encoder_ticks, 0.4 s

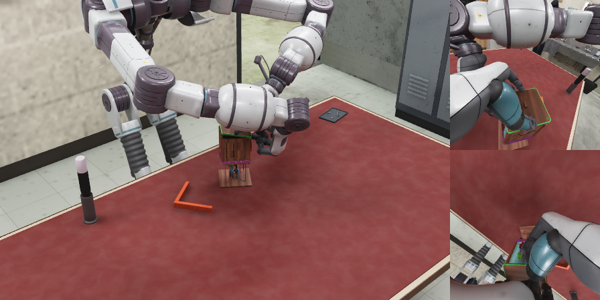R joints 102 15 -97 72 -66 102 -133, 587 41 172, -96 -15 -23, 22 9 -97, 0, tips 29 53 101, 26 59 153, 9 55 93. L joints 94 56 -90 120 97 -28 32, 548 -3 225, -42 -60 -68, -83 56 0, 51, tips 22 -9 154, 22 -105 155, 8 -55 79. Torso joints 482. Base. Camera 1909 -1137 1180, -67 53 -51, 63 78 -2
3210,2220,940,2867,1302,3209,536,0,29,53,101,26,59,153,9,55,93,3121,2690,1020,3419,3156,1734,2412,51,22,-9,154,22,-105,155,8,-55,79,482,0,0,2048

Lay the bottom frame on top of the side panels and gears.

3210,2221,940,2867,1302,3209,536,0,30,55,100,26,60,154,9,55,93,3120,2688,1018,3419,3151,1736,2417,36,23,-24,153,23,-90,154,8,-56,79,482,0,0,2048
